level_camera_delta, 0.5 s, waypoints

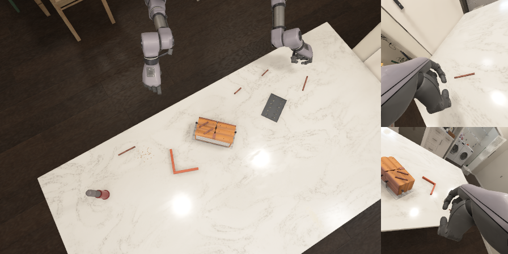R -154 1092 525, 0 100 1, 0 1 -100, 8, tips 15 30 108, 22 63 109, 5 44 74, -11 40 66, -27 38 60. L 570 1213 721, 0 100 -1, -100 0 -2, 7, tips 16 -31 108, 22 -62 109, 5 -44 74, -11 -40 66, -27 -37 59. Base. Camera 1358, 0 96 29, 100 0 0

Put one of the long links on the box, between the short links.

R500500500500500500499t500500500i500500500m500500500r500500500l500500500 L608613490501529500499t500500500i500499500m500500500r500499499l500500499 B500500500
